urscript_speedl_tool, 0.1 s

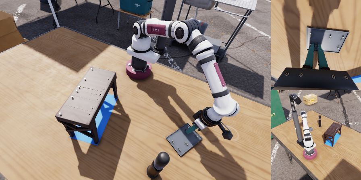R 294 586 271, -7 99 12, -83 0 -56, 12. Camera 619, 5 76 65, 100 -7 0

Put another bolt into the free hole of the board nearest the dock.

speedl(in_tool([0.003, 0.000, 0.020, 0.01, 0.00, 0.09]), a=5)
rq_move(217)
